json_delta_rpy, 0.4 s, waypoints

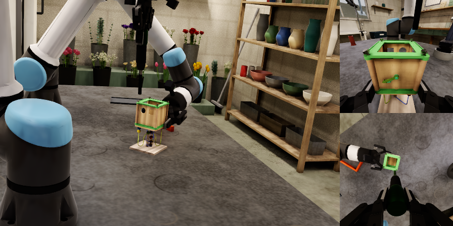R 330 -28 342, 0 0 -100, -50 -86 0, 35. L 398 -10 82, -66 -70 -26, -73 68 1, 74. Camera 67 -1169 439, 30 92 -26, 95 -28 10

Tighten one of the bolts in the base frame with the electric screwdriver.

{"right": {"position": {"x": -0.1, "y": 0.3, "z": 1.0}, "grip": 0.30}, "left": {"position": {"x": 0.0, "y": 0.1, "z": 0.1}, "rotation": {"roll": -0.1, "pitch": -0.1, "yaw": 0.0}, "grip": 0.76}}
